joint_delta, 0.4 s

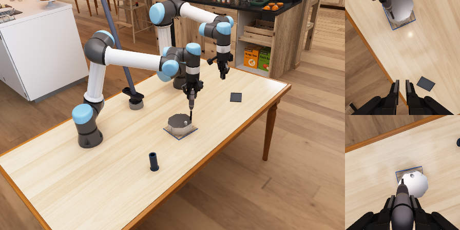R joints 36 21 80 96 91 56, 479 52 243, -5 -5 -100, -34 -94 6, 31. L joints 3 0 97 97 90 -117, 540 262 301, 1 0 -100, -87 50 -1, 13. Camera 1403 -985 1093, -59 56 -58, 72 69 -8

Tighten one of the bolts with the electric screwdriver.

R499458570573499499490
